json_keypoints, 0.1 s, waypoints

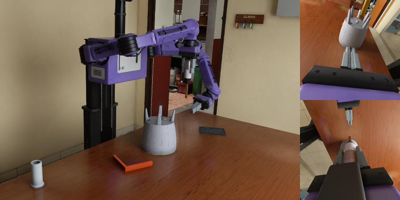R 500 35 376, 1 0 -100, 100 2 1, 35. L 510 96 152, -9 -93 -35, -99 6 9, 3. Base. Camera 1288 -1297 619, -59 77 -26, 79 62 4
{"right": {"points": [499.4, 35.1, 495.8, 472.6, 34.3, 375.6, 528.0, 35.4, 376.0]}, "left": {"points": [520.4, 207.5, 194.1, 498.9, 96.3, 152.9, 521.2, 95.0, 150.9]}, "base": [0.0, 0.0, 0.000]}

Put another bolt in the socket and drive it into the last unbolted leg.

{"right": {"points": [499.1, 34.8, 496.9, 477.3, 34.2, 376.7, 522.9, 35.1, 377.1]}, "left": {"points": [524.6, 198.9, 190.4, 495.7, 84.6, 165.1, 520.8, 81.3, 163.9]}, "base": [0.0, 0.0, -0.001]}
